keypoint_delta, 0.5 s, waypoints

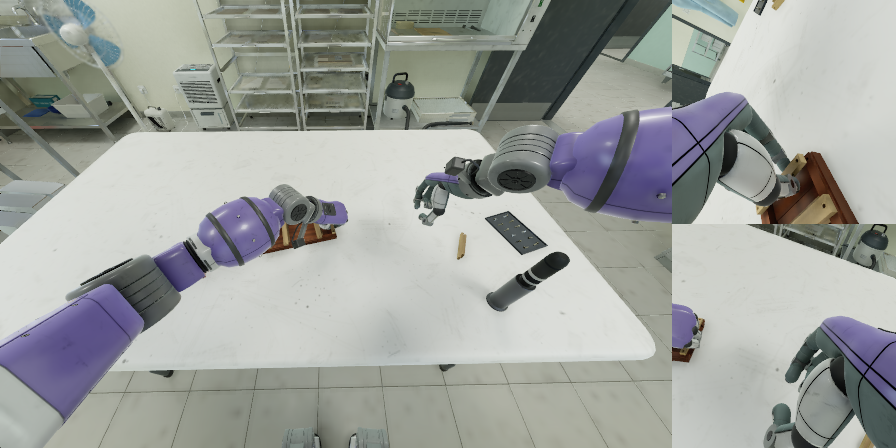R 185 375 341, -30 94 -14, 2 15 99, 14, tips 17 26 106, 17 67 108, 6 43 74, -10 41 66. L -12 523 430, -9 91 40, -97 1 -24, 0, tips 15 -37 124, 16 -57 125, 7 -45 64, -10 -42 57. Base. Head 0 50. Camera 1312, 0 77 64, 100 0 0

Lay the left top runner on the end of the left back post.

R558537483493508542536507537t500500500i499500500m500500500r500500500 L501503499499500502499500502t501491497i501507498m500500500r500500500 B500500500
